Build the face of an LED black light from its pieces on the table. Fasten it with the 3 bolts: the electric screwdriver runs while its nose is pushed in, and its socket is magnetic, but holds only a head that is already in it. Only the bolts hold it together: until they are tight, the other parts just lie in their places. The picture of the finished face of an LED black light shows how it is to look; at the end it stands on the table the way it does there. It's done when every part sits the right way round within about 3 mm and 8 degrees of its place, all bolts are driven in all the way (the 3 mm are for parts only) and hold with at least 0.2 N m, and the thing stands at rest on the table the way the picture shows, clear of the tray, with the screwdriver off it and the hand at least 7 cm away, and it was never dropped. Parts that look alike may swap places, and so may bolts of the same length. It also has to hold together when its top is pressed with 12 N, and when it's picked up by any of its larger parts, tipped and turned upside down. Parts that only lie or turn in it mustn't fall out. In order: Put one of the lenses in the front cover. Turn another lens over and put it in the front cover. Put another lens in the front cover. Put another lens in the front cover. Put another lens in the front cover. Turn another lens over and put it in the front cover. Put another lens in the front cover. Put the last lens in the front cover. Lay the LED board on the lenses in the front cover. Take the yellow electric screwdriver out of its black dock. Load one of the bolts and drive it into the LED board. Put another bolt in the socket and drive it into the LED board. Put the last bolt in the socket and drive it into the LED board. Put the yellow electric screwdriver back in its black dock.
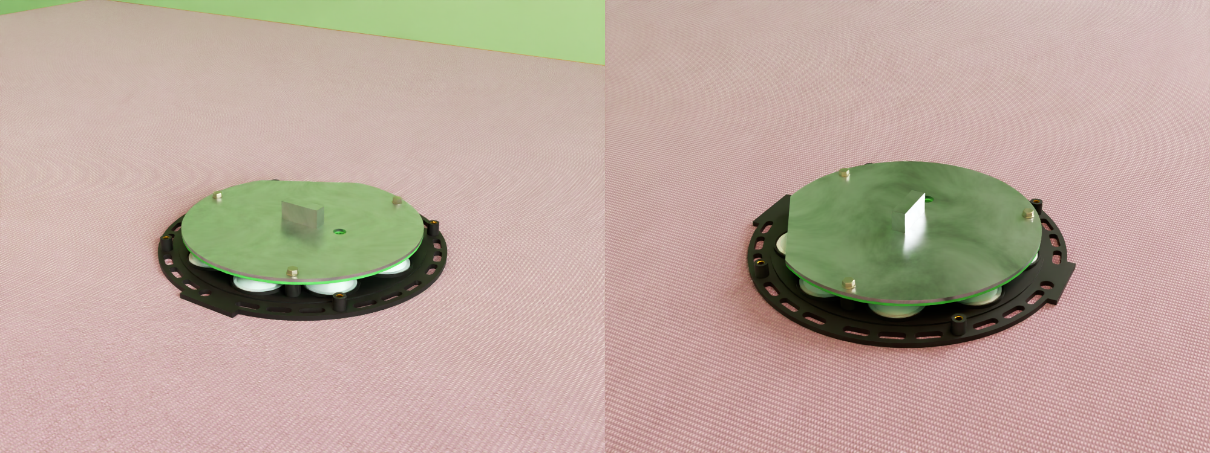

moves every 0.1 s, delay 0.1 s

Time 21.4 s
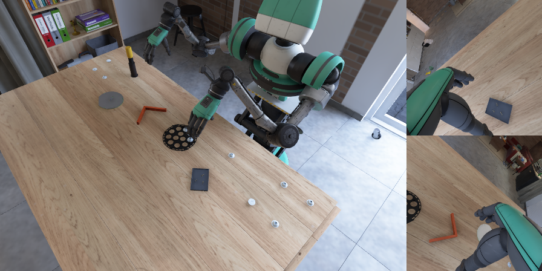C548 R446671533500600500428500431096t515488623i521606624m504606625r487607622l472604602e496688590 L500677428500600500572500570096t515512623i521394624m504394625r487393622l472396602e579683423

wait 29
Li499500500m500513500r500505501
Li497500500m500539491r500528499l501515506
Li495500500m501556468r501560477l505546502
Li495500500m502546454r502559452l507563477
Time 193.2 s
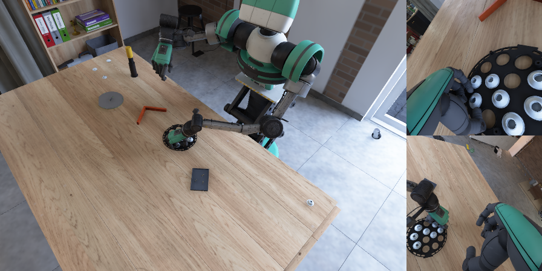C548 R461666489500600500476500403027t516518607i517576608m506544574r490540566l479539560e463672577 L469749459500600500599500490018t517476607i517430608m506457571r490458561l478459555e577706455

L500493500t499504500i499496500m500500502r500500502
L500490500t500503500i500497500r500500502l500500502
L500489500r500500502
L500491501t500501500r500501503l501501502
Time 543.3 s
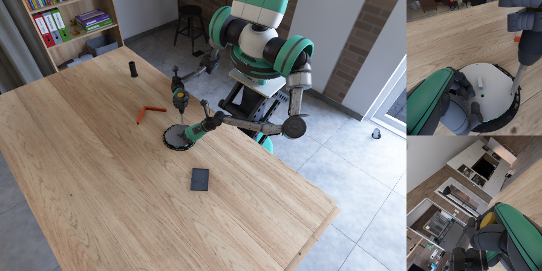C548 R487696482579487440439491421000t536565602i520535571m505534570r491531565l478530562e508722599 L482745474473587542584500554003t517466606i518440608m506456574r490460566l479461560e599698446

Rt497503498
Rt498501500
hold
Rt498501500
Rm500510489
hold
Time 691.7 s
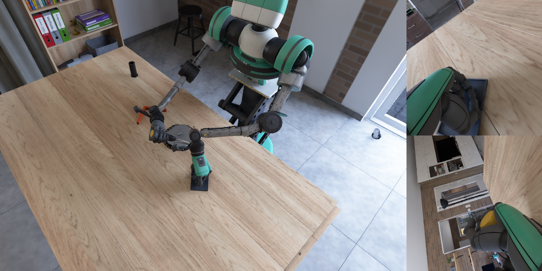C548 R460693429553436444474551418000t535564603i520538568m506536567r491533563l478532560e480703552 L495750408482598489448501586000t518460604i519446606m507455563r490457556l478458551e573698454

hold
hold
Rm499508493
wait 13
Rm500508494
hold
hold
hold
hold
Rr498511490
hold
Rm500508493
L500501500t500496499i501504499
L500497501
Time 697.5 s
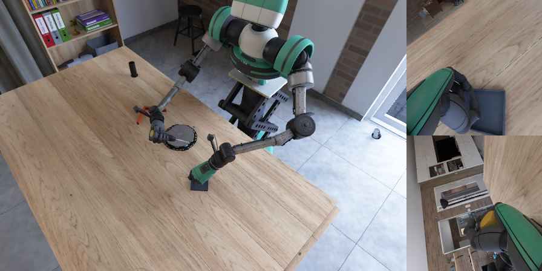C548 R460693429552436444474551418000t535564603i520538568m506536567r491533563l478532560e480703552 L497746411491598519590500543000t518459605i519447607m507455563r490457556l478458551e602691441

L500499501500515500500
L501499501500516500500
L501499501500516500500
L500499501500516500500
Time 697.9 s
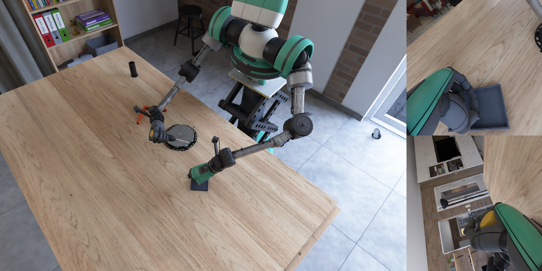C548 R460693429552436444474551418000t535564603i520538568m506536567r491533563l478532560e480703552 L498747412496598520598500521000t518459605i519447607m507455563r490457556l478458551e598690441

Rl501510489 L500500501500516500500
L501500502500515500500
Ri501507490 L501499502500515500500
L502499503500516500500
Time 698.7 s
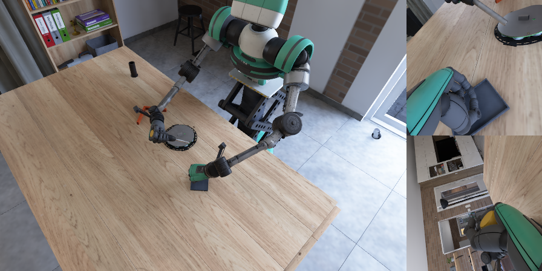C548 R460693429552436444474551418000t535564603i520538568m506536567r491533563l478532559e480703552 L498746414505598520597500477000t518459605i519447607m507455563r490457556l478458551e588689441

L503500504500516499500
L503500504500515499500
L502501503500514500500
L501501502500511500500
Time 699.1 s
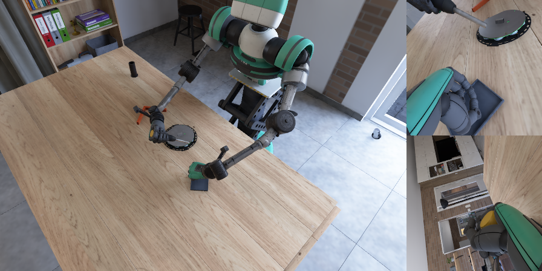C548 R460693429552436444474551418000t535564603i520538568m506536567r491533563l478532559e480703552 L500747416510598518588500453000t518459605i519447607m507455563r490457556l478458551e578686443

L501502502500507500500
L502503502500504500500
L502504502
L502505501
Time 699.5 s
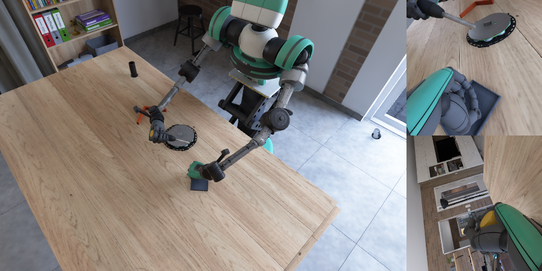C548 R460693429552436444474551418000t535564603i520538568m506536567r491533563l478532559e480703552 L500748416511598518583500445000t518459605i519447607m507455563r490457556l478458551e575685444

L502505501
hold
hold
hold
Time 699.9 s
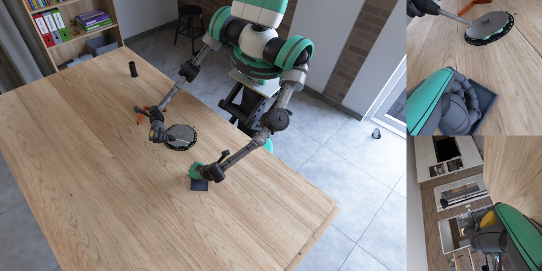C548 R460693429553436444474551418000t535564603i520538568m506536567r491533563l478532559e480703552 L501750417512598518583500444000t518459605i519447607m507455563r490457556l478458551e575685444

hold
Lt502494497
Rm499508494
hold
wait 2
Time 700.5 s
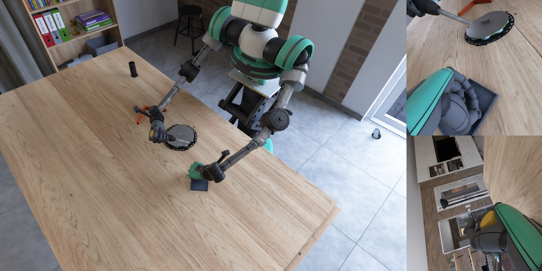C548 R460693429553436444474551418000t535564603i520538568m505536567r491533563l478532559e480703552 L501750417512598518583500444000t518459606i519447607m507455563r490457556l478458551e575685444

hold
hold
Ri500507489
hold
hold
Rm500508493 Lt501494497
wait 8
Lt501495497i501505497
Lt500498499i500502499
Rl501511490 Lt500501500i500499500
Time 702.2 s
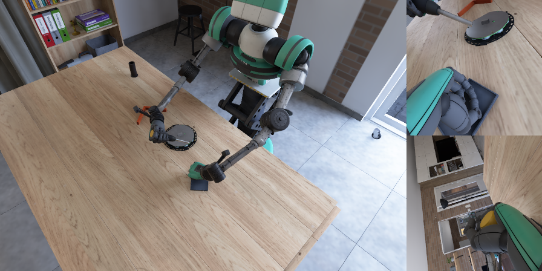C548 R460693429553436444474551418000t535564603i520538568m505536567r491533563l478532559e480703552 L501750417512598518583500444000t518459606i519447607m507455563r490457556l478458551e575685444

Rm500508494
Lt500502500i500498500
Lt500505500i499495500m500501503r500501502l500501501
Ri501507490 Lt500506500i499494500m500501506r500500504l501503503
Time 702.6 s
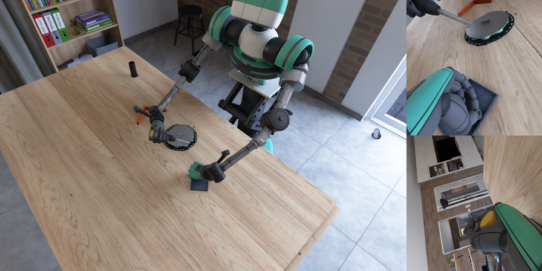C548 R460693429552436444474551418000t535564603i520538568m506536567r491533563l478532560e480703552 L501750417512598518583500444000t518461606i519445607m507455563r490457556l478458551e575685444

Lr500501504l501502505
Lm500500506
Lt499501501m500500502r500503504l500500502
Lm500500502r500502504l500499503
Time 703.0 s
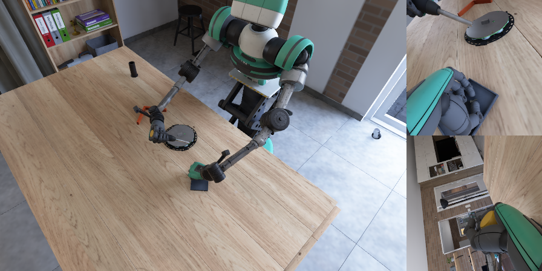C548 R460693429553436444474551418000t535564603i520538568m506536567r491533563l478532560e480703552 L501750417512598518583500444003t518466606i518439607m507456570r490458561l479461555e575685444

L500495500m499500502r500501504
L500489501r500500502l500500503
L501485501500499500500m500500502r500500502
L501485502500498500500m500500502
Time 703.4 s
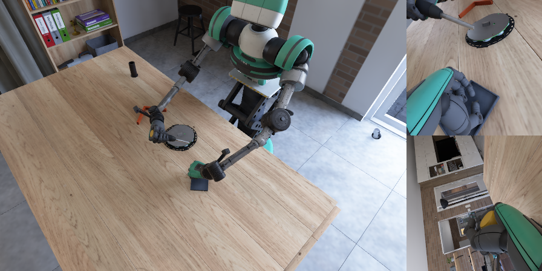C548 R460693429553436444474551418000t535564603i520538568m506536567r491533563l478532560e480703552 L501747417512598517583500445004t517466607i518439607m506456572r490460565l478460559e576685443

Ri500507490 L501489501500493500500m500500502e517500493
Rm499508493l501510489 L501495500500487500500t500501500
L502499500500484500500m500500501
L501499501500483500500
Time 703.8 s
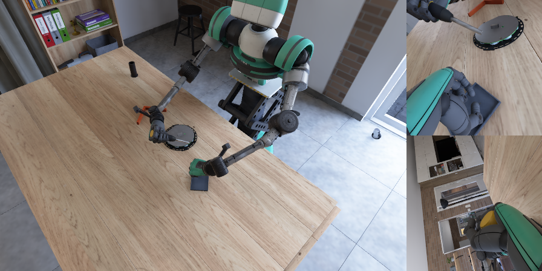C548 R460693429553436444474551418000t535564603i520538568m505536567r491533563l478532560e480703552 L501743417509598519591499459004t517467607i518439607m506456574r490460566l478461559e586687441

L501499501501482500500
L501499500500481500500i500499501
L501500500500481500500
L502500500500482501500
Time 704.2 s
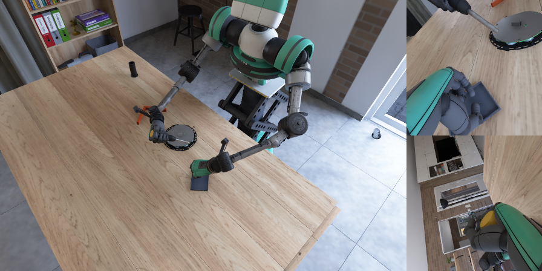C548 R460693429553436444474551418000t535564603i520538568m505536567r491533563l478532560e480703552 L501743417504598521599499486005t517467607i518438608m506456574r490460566l478461559e596689440

L502499500500482501500
Rr498511490 L501499500500482500500
L501500501500481500500
L501499501500481500500e516497498
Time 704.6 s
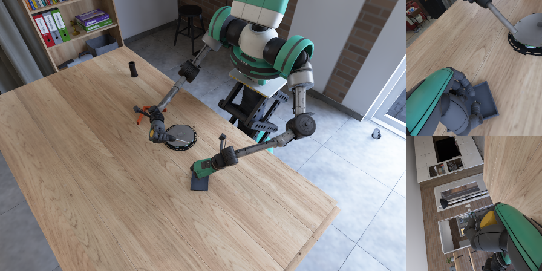C548 R460693429553436444474551418000t535564603i520538568m505536567r491533563l478532560e480703552 L501743417498598521599500510005t517467607i518438608m506456574r490460566l478461559e602690440

L502499501500482500500
L501499501500482500500t501501500
L501500502500482500500
L501500502500482500500t500501500
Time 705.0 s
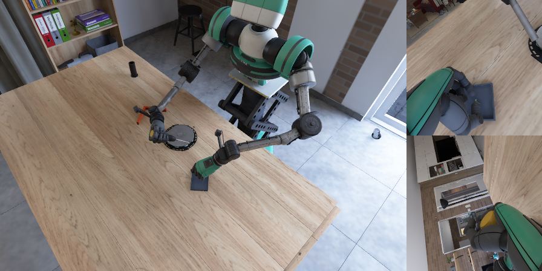C548 R460693429553436444474551418000t535564603i520538568m505536567r490533563l478532560e480703552 L502743417492598519592500540005t518468607i518438608m506456574r490460566l478461559e609689440

L501500502500481500500
Rm500508494 L501500501500481500500i500499499
L502500501500482500500
L501499501500482500500
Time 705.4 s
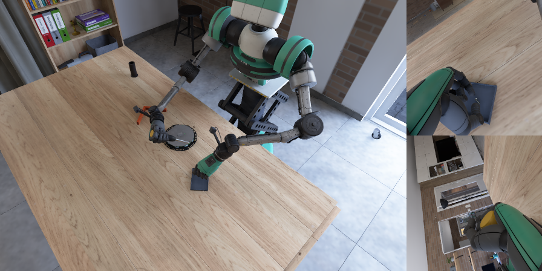C548 R460693429553436444474551418000t535564603i520538568m505536567r490533563l478532560e480703552 L502743417487598516577500564006t517468607i518438608m506456574r490460566l478461559e611691441

L501499501500481500500
L501499501500481500500
Rm500508493 L501500501500482500500
L500499502500482500500e493505503
